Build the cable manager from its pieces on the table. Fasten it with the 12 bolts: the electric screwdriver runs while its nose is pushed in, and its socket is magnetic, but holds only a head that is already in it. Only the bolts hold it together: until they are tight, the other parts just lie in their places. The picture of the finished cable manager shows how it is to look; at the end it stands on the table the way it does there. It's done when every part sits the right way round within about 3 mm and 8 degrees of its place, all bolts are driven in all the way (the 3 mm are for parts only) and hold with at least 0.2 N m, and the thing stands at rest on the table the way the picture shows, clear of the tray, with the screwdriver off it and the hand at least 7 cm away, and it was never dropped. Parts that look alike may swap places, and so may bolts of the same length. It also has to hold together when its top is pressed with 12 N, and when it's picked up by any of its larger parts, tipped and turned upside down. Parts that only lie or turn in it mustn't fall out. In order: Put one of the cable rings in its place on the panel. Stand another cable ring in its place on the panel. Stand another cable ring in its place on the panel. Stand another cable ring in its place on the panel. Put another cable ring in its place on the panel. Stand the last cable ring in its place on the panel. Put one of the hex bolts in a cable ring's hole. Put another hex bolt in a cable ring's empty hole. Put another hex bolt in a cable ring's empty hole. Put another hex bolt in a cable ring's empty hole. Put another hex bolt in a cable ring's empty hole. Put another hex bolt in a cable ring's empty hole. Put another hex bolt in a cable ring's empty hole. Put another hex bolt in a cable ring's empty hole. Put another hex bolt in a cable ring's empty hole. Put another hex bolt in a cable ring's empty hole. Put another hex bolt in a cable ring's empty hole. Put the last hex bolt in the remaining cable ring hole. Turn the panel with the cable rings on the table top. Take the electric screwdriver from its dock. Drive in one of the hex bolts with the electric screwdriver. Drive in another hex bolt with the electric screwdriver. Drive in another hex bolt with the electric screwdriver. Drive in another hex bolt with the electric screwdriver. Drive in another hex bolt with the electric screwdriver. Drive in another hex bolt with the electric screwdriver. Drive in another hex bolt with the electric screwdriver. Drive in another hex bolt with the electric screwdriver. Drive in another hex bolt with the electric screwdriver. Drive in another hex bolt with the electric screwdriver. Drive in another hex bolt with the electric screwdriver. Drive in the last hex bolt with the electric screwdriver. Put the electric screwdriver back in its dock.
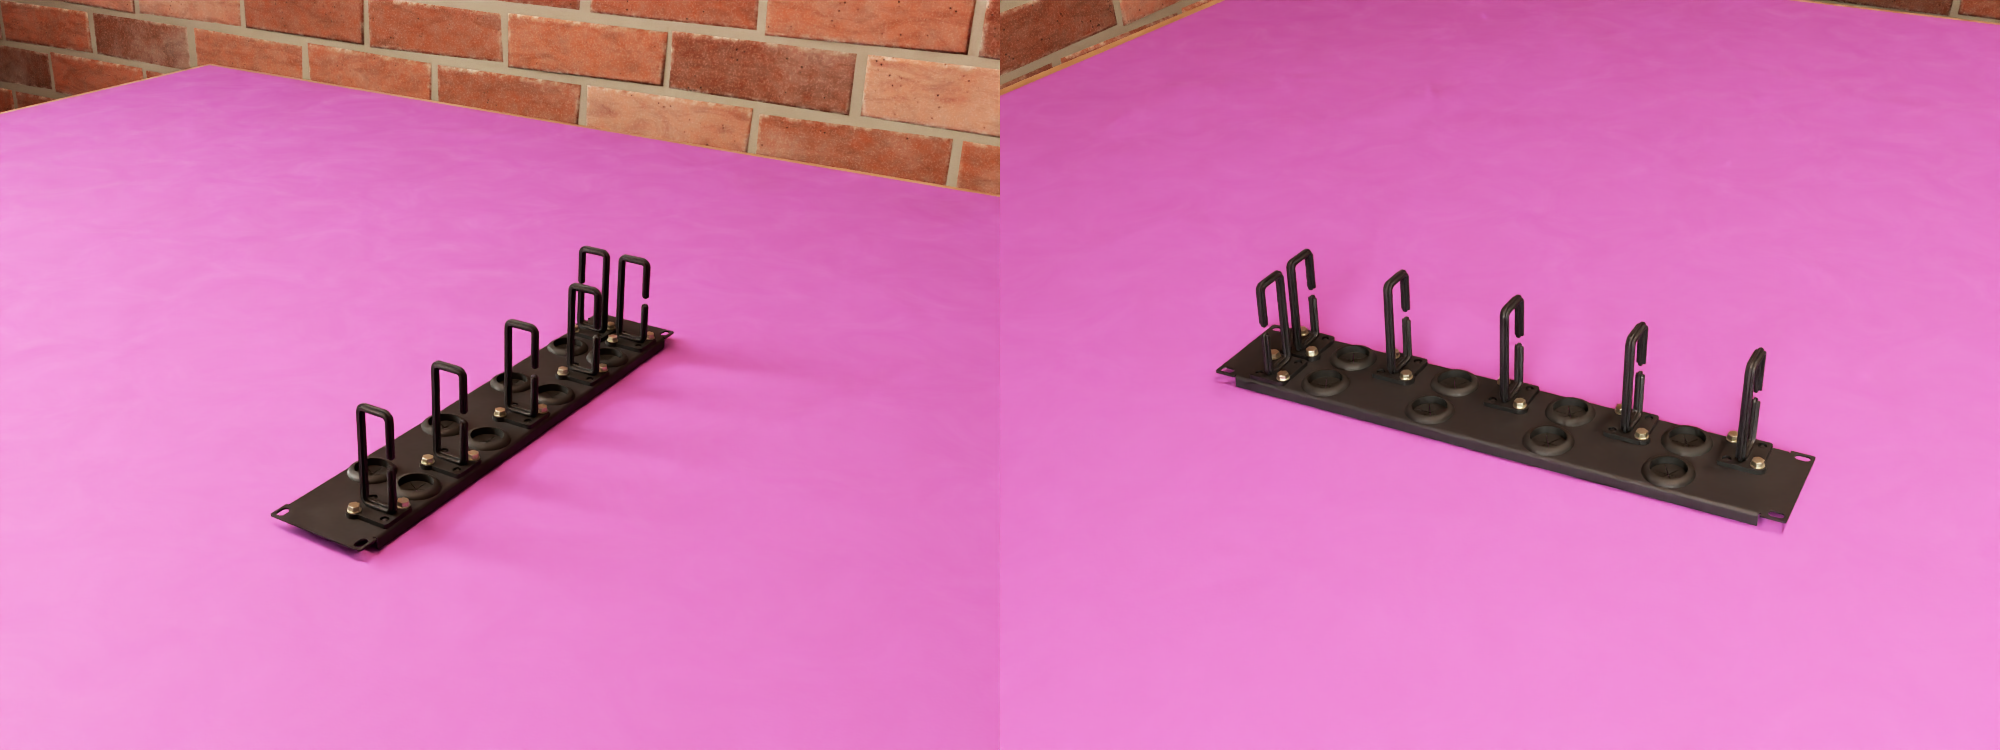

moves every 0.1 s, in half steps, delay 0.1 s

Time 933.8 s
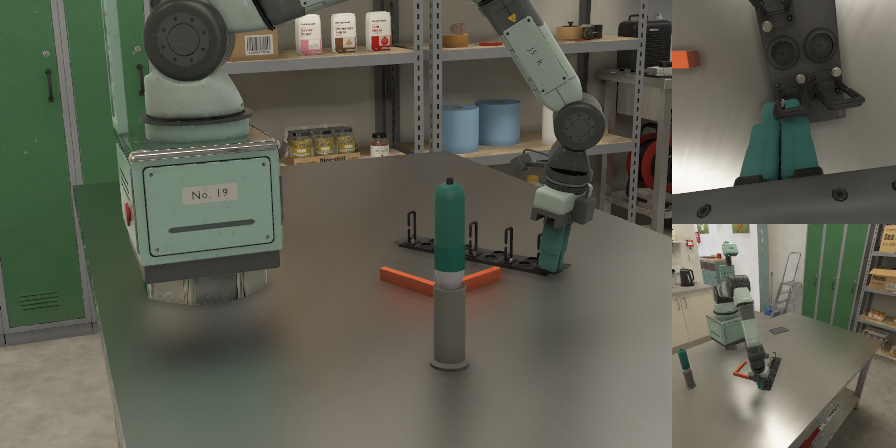C515 R578607581488598513565498576006e533486575

hold
hold
hold
hold
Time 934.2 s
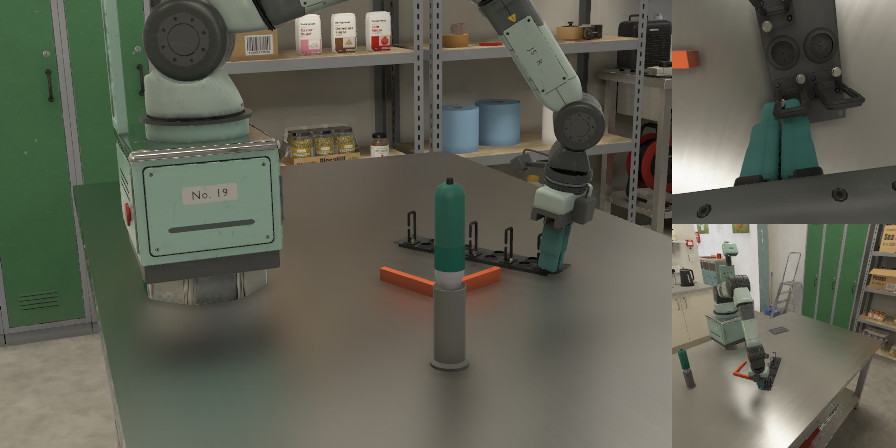C515 R578607581488598513565498576006e533486575

hold
hold
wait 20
R500500500500500500515
R500500500500500500505
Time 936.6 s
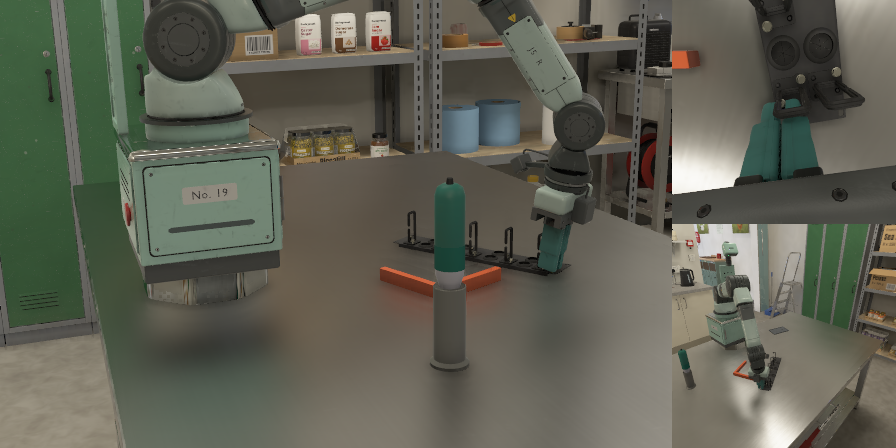C515 R578607581488598513565498576006e533486575

hold
hold
hold
hold
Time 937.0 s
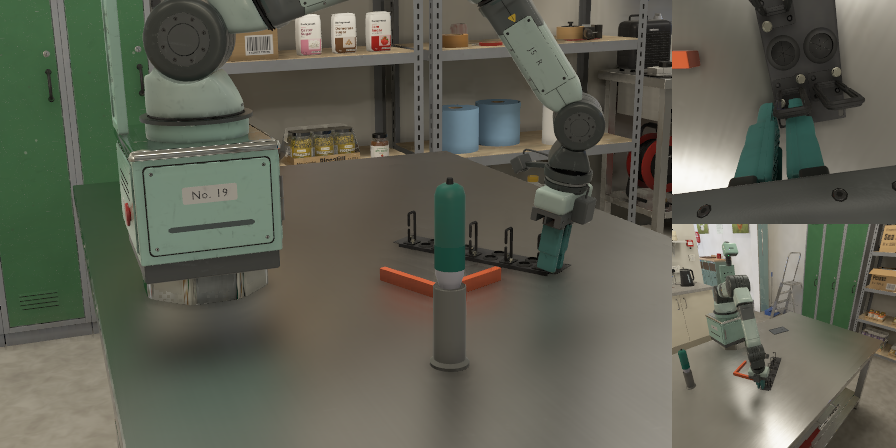C515 R578607581488598513565498576011e533486575

hold
hold
hold
hold
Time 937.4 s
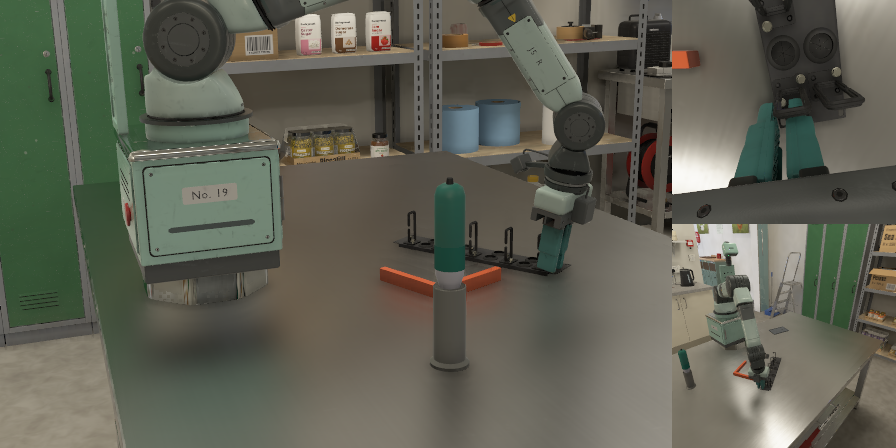C515 R578607581488598513565498576011e533486575

hold
hold
hold
hold
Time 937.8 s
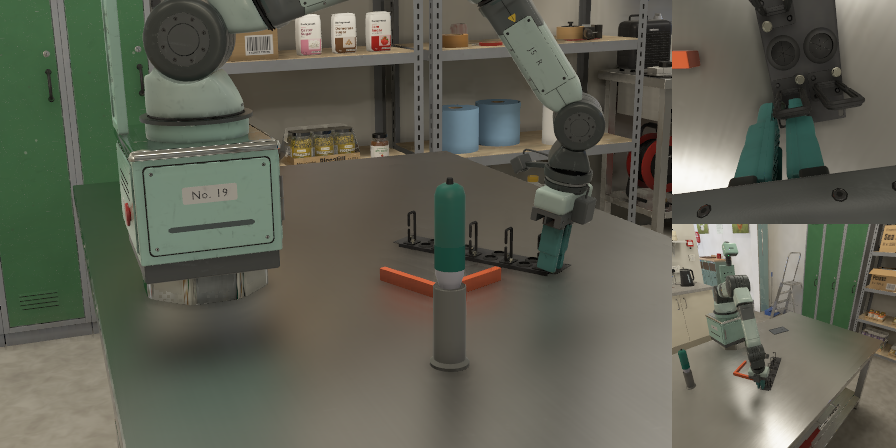C515 R578607581488598513565498576011e533486575

hold
hold
hold
hold
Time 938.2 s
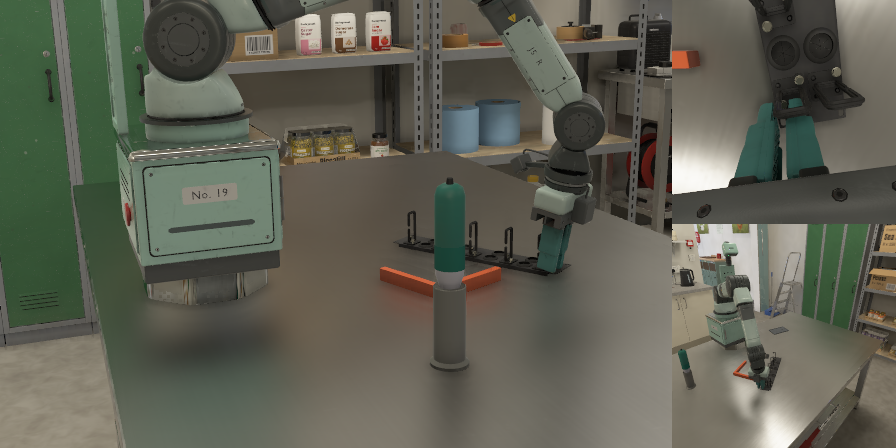C515 R578607581488598513565498576011e533486575

hold
hold
hold
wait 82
R500496500
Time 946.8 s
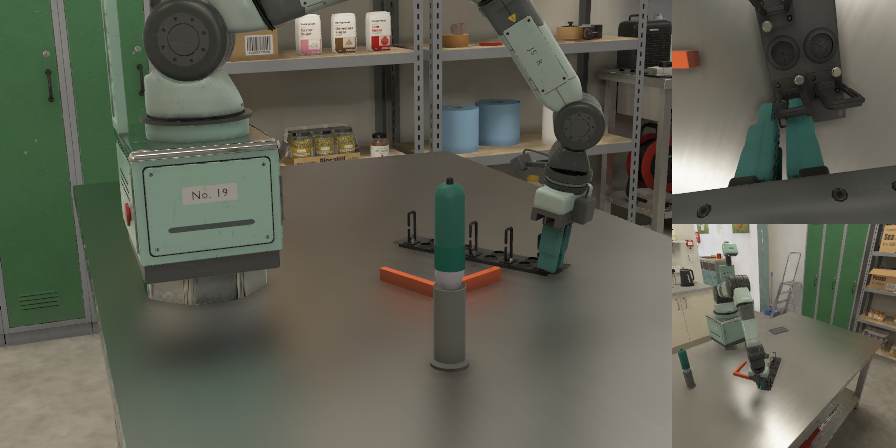C515 R578607581488598513565498576011e533486575

R502490498
R505480495
R509466493
R511452490
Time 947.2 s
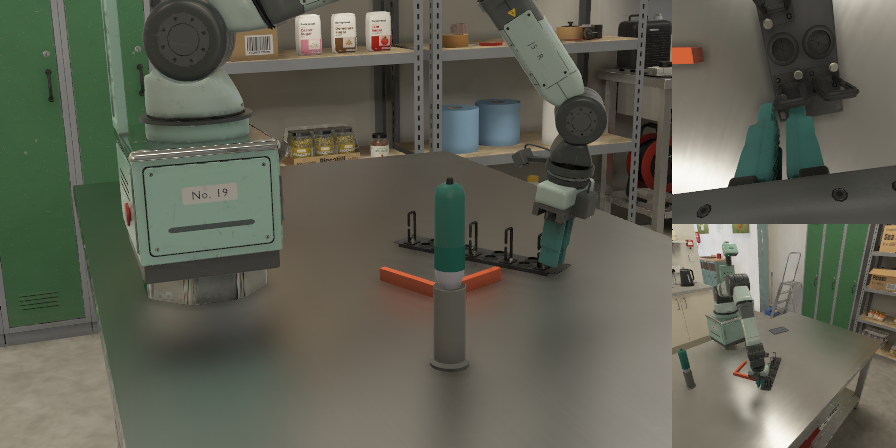C515 R579603580488598513565497576011e532483575

R509442493500500498500
R505450495e484466490
R502476500e492484471
R500494500e497500454
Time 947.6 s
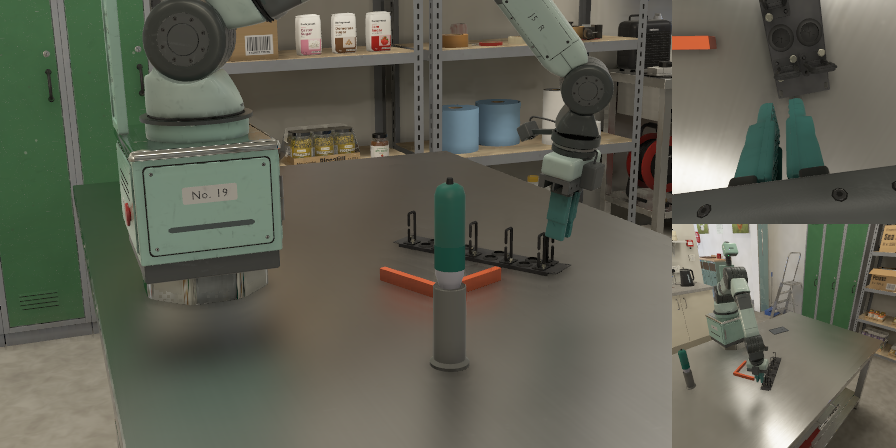C515 R580593579489599513565497576011e530477572

Re496506450
Re496508448
Re496512450
Re496516448
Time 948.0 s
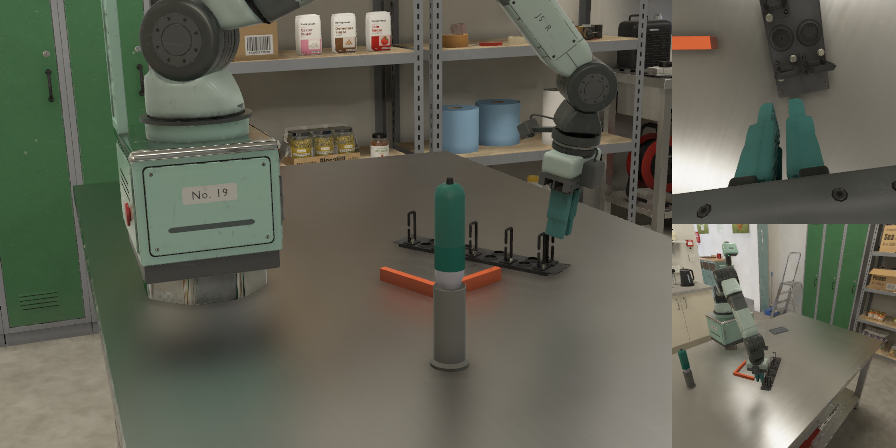C515 R580593579489599513565497576011e529478561

R497498505500500500504e493510456
R480484517497498496500
R460474532495498491500e478446515
R442478547492498487497
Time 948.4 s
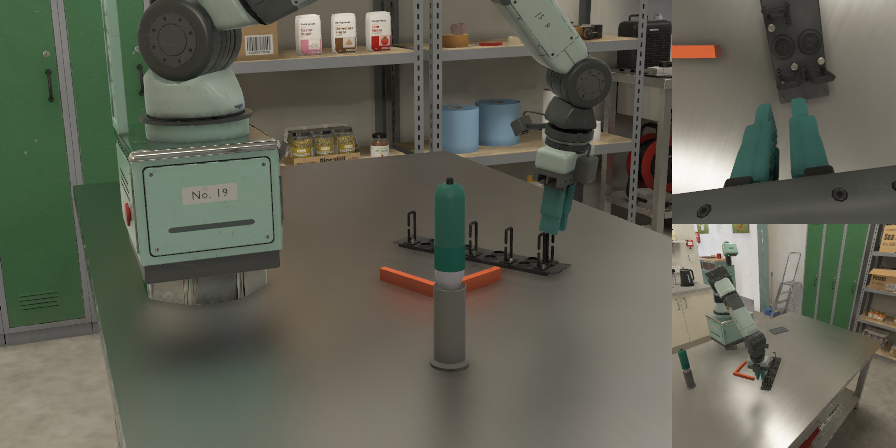C515 R576590582493599511564497576015e526474557

R429492555490498487500
R422500558490498487500
R420502559490498485500
R422504556490498485500
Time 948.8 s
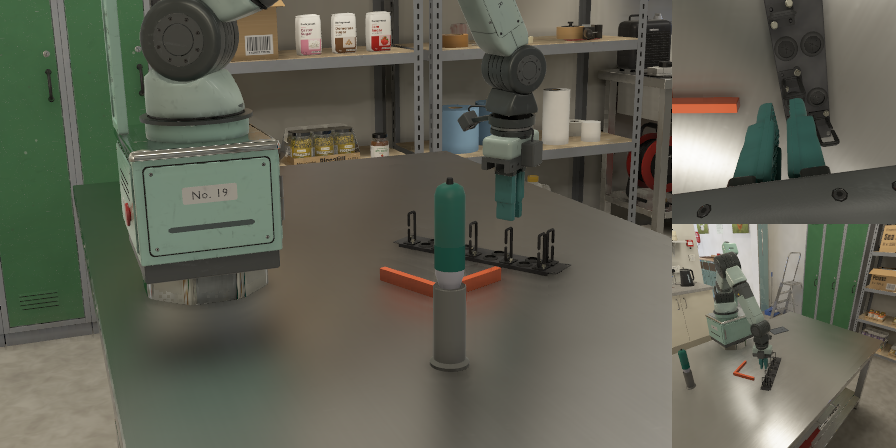C515 R560590594503600503563496578012e520461574

R422506558490498485500
R424506560490498485500
R426504562490498485500
R426502560490498487500
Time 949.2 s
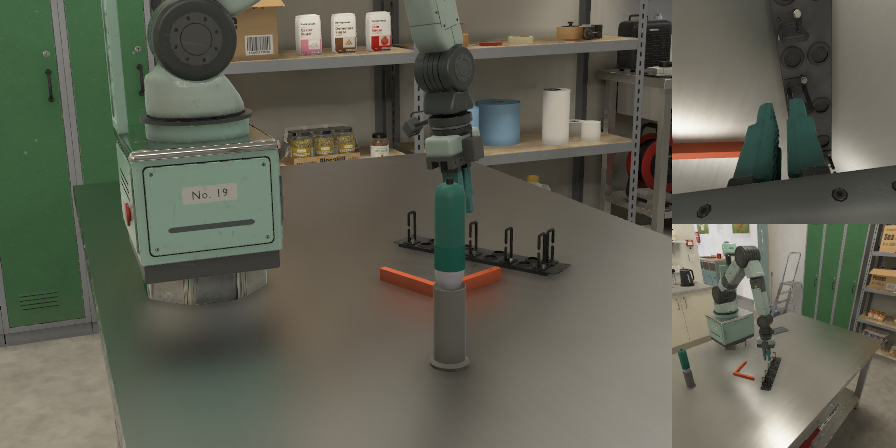C515 R543591607514599496561494579012e510455604

R424500560490498487500
R424500560490498487500
R423502564490498485500
R421504567488498486500
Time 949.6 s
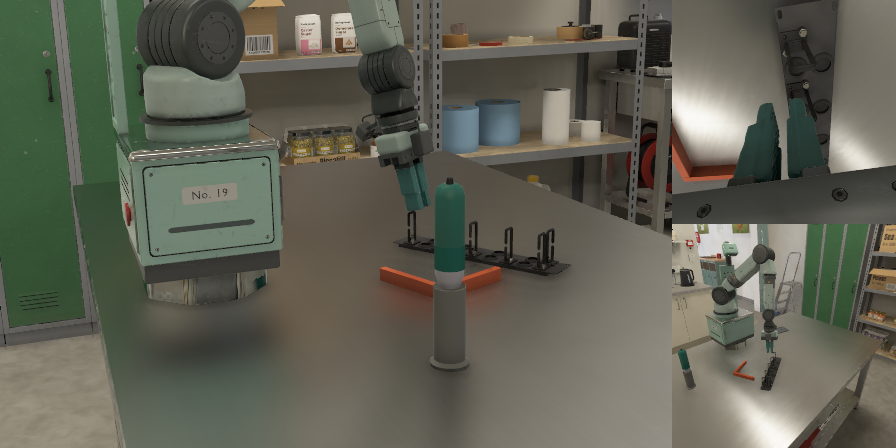C515 R527591620524596489560494580012e489457634

R421506569488498486500
R418506571488498486500
R414504572490498485500
R413502570488498486500
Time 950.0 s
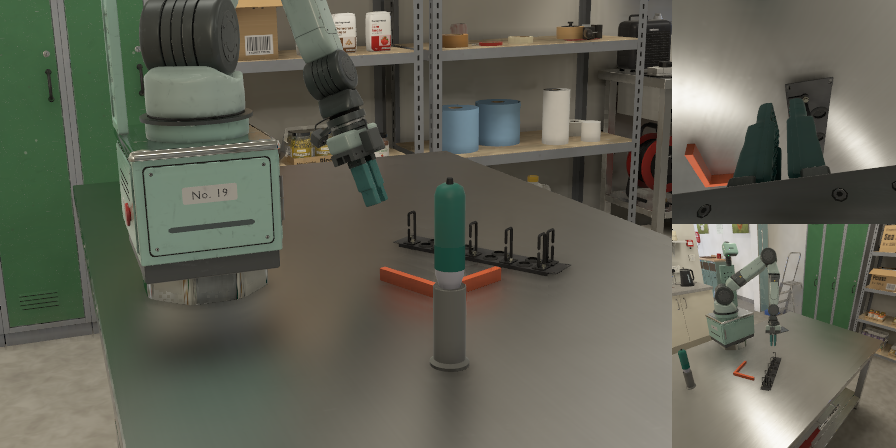C515 R510592635534592482559494581012e457463652

R413504568488496486500e350536527
R413506568488496486500
R413504568487498484500
R415504567490498485500
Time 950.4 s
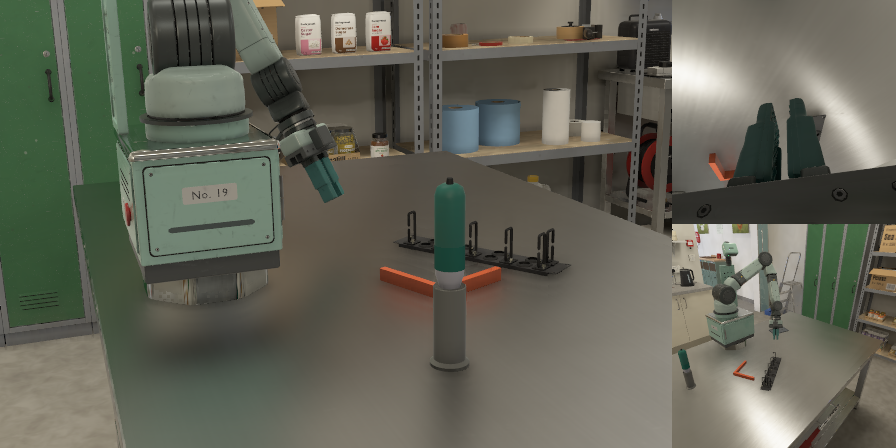C515 R493593647544586475557495582012e433469655

R417504565490498485500e405538488
R415506567488498486500
R415506567488498486500
R413504568488498486500
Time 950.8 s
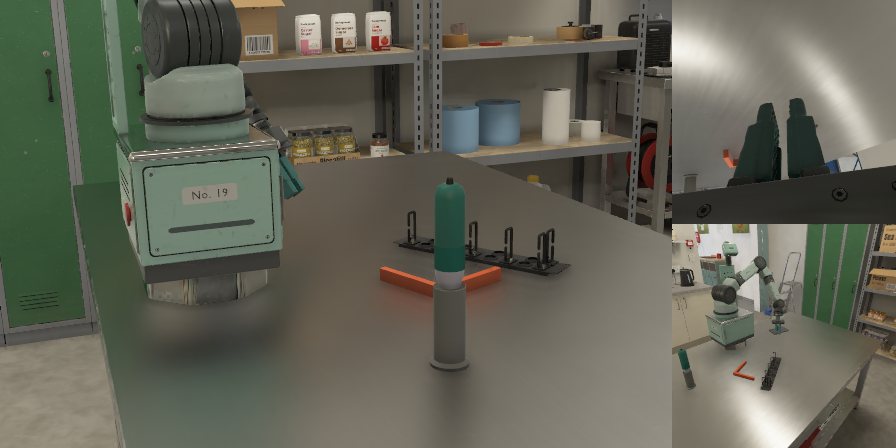C515 R472594664554578468555496584012e407480652

R421500565488500486500e459542496
R421498567488498486500e481540505
R419498569488498486500e492542511
R423500564488498486500e494552515
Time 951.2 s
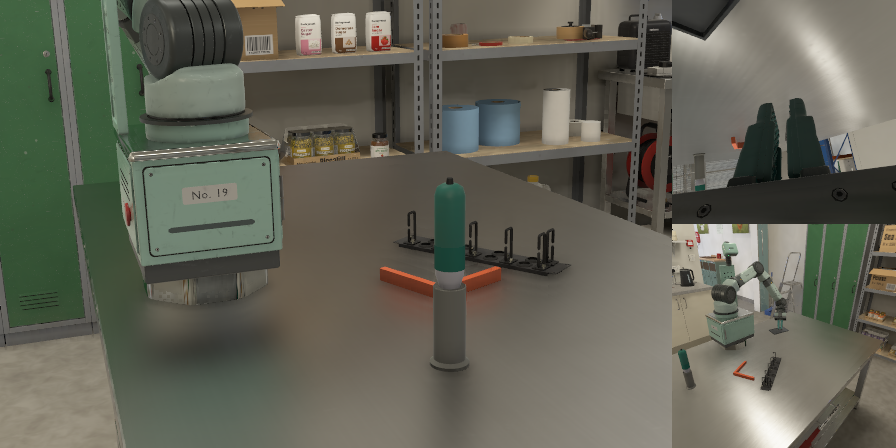C515 R457593676562569463554498584012e401487652

R418506563488500486500
R426514556490500487500
R438524546492498489500
R457532535493498493500
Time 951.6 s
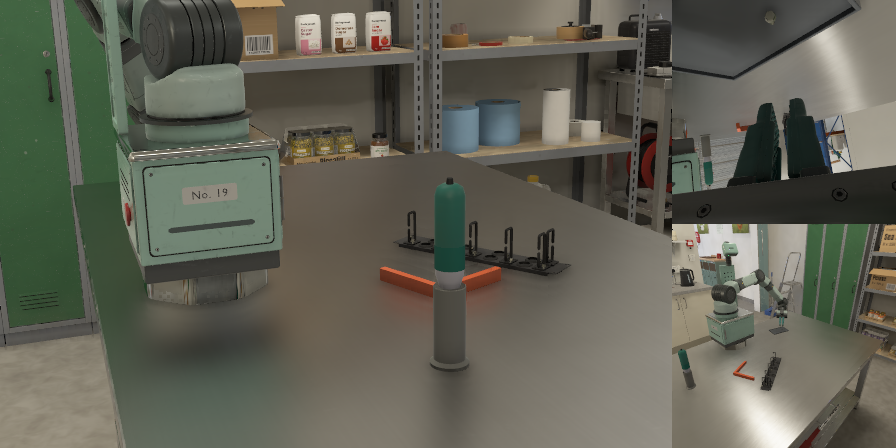C515 R439596690569559457553499585012e399506655

R473534524495500497500
R488530512498500498500
R495524505
R498516500
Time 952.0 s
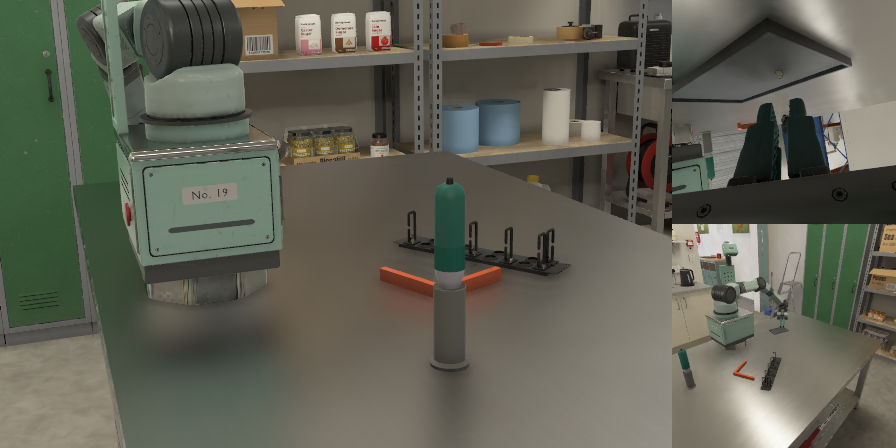C515 R435602693570556456553500585012e400517657

hold
hold
hold
hold
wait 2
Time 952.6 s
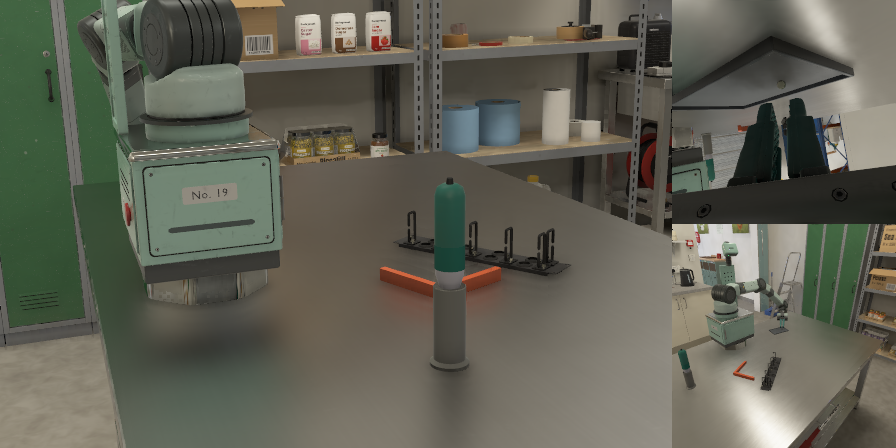C515 R435603693570556456553500585012e400517657

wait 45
R500506502500502500500
R503512504
R502512502500502500500
R500510500500502500500
R500510500
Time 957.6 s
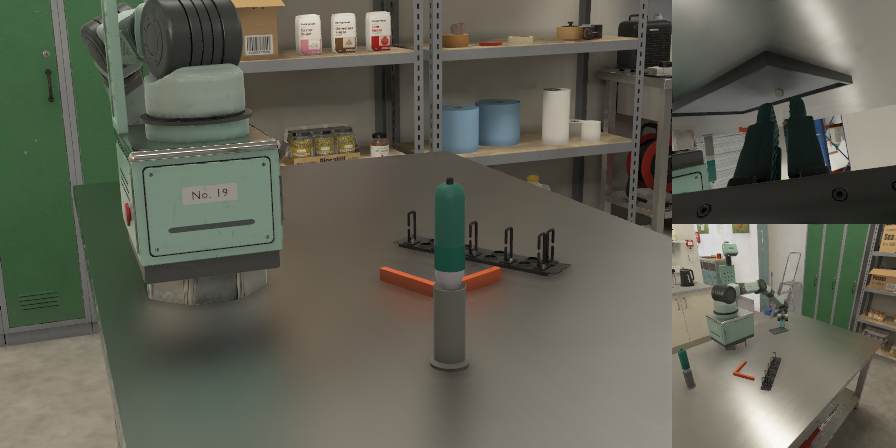C515 R435605693569556455554500584012e402520657

R500510500
hold
hold
R500500500500500500488
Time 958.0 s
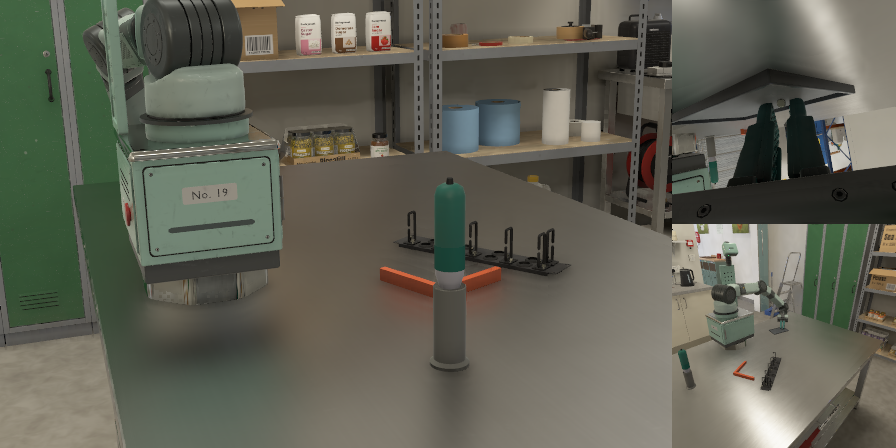C515 R435606693569556455554500584012e402522657

hold
hold
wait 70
R502498500
R502494498
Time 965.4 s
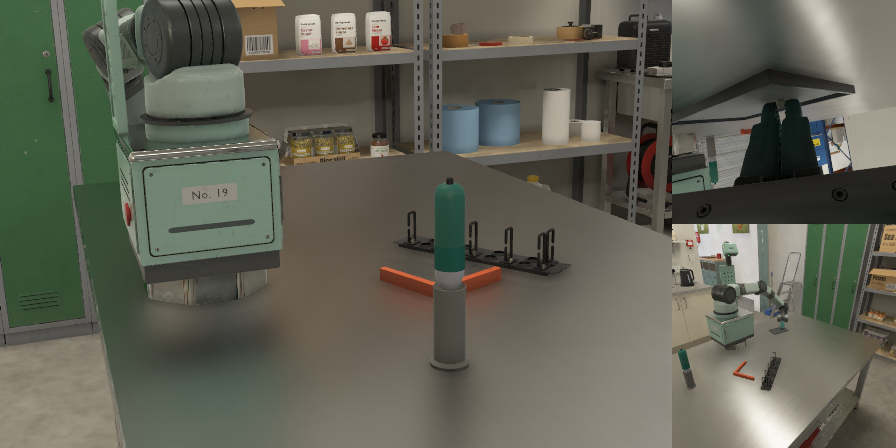C515 R435606693569556455554500584006e402521657

R509490493502500502500
R522484483505500503500
R540482470505500507500
R556482457508500511500
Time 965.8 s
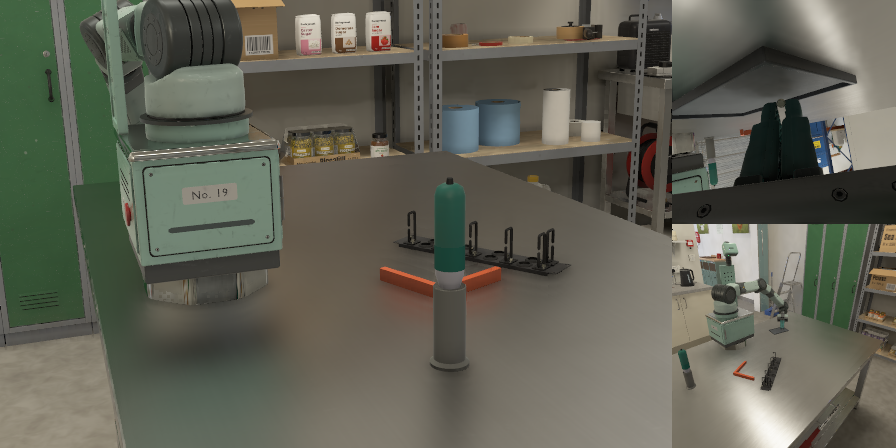C515 R439604691568558456554499584006e401512657

R571482447510502513500
R583484437512502512500
R589484434512502514500
R589480430512502514500
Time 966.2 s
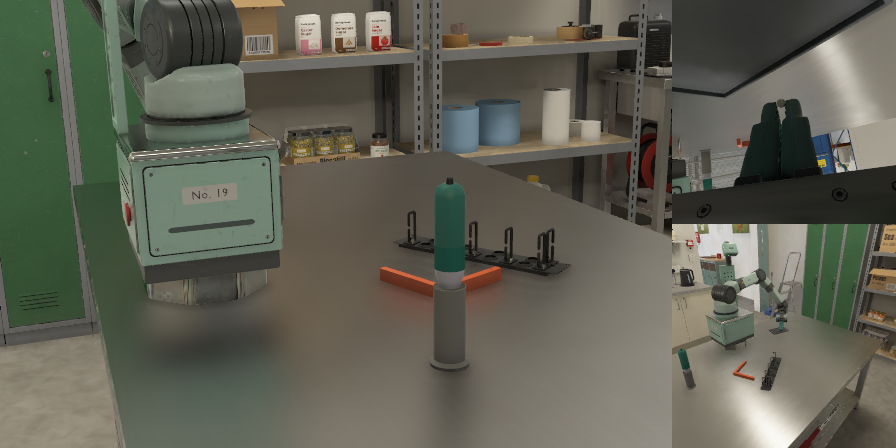C515 R452601681563566460555498584006e402498656

R585478433512502514500
R587478434510500515500
R589478436510500515500
R588484438512502514500
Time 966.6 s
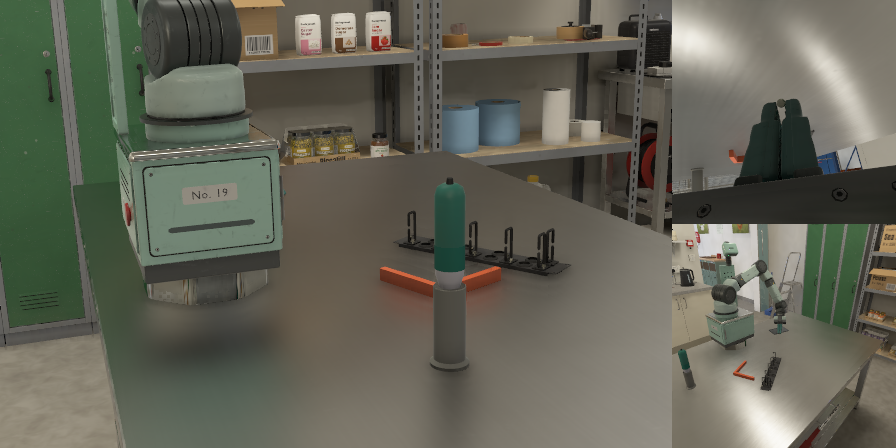C515 R474596664554577467556497583006e414479655

R588488438512502514500
R588488440510502515500
R586486440510502515500
R588486438513502516500
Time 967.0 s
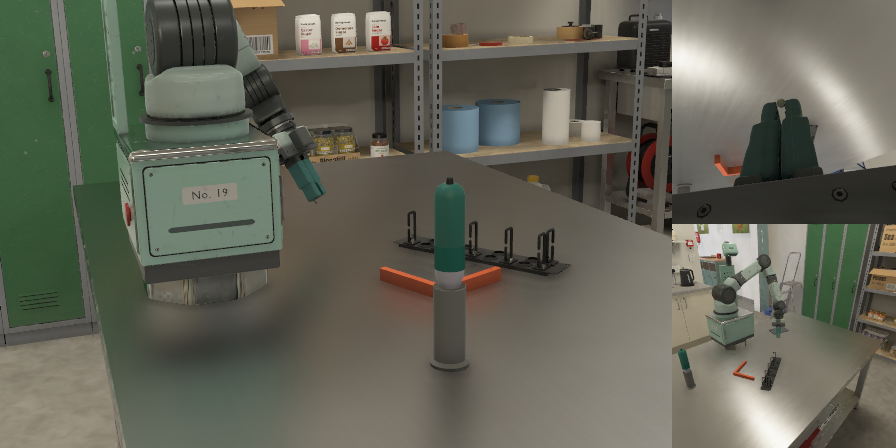C515 R493593651544585473557496582006e434469656

R584488439512502514500
R583488437512502514500
R585488436512502514500
R584488441510502515500
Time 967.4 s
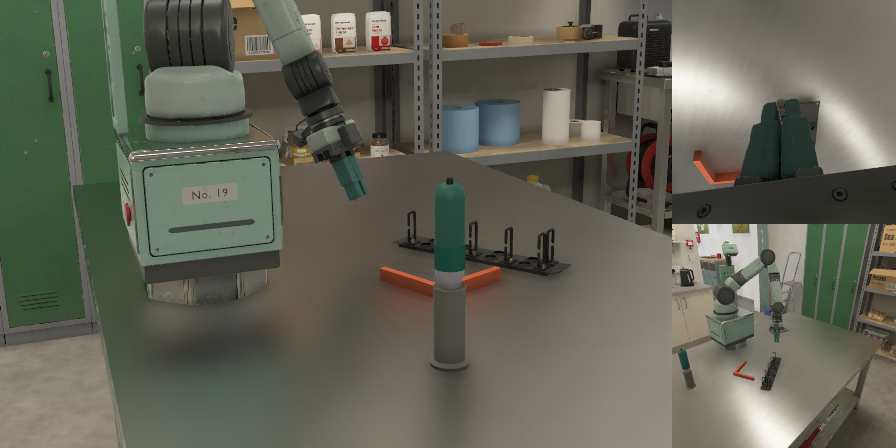C515 R511591638534592481559495581006e462461649

R586486438510502515500
R585484436513502516500
R585484435513502516500
R583486433510502515500
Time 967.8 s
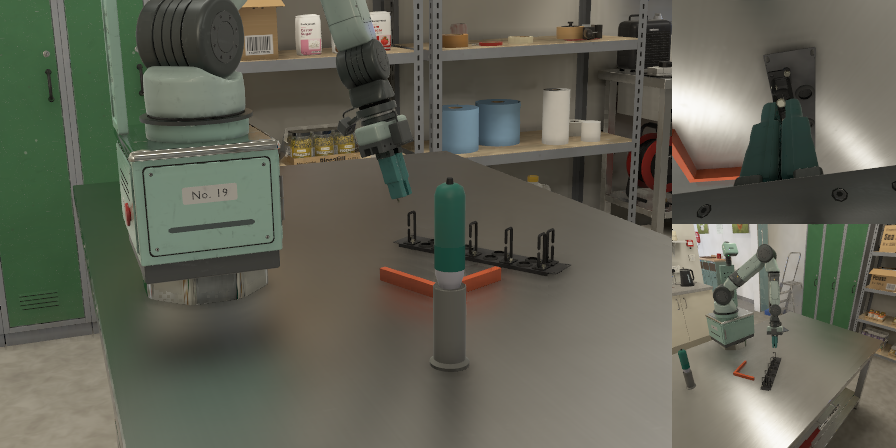C515 R529588625523597488561495579006e492453627

R579486435510502515500e593488365
R581484435513504516500
R585482435513504516500
R585480435512502514500
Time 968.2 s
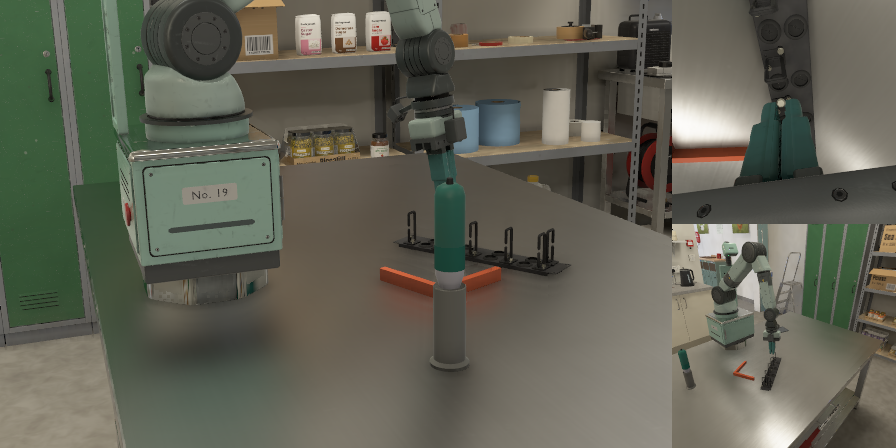C515 R545585613513599495562496578006e507452604

R589480432510502515500
R585484435510502515500
R587490434511502517500
R588494438513502516500
